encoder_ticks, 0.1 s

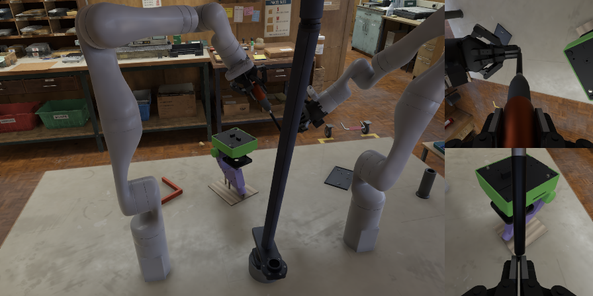R joints -75 24 -77 127 -35 44 105, 366 -174 273, 13 73 -67, 98 -18 0, 2. L joints -13 8 -63 90 -5 52 140, 382 -57 431, 23 -53 -81, 16 85 -51, 34. Camera -644 199 813, 86 -11 -50, -14 -99 -3
1199,2325,1171,3489,1653,2544,3241,2,1896,2144,1332,3073,1996,2643,3640,34

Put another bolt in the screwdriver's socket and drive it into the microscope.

1197,2326,1170,3489,1652,2545,3242,0,1906,2148,1335,3069,2003,2644,3633,0
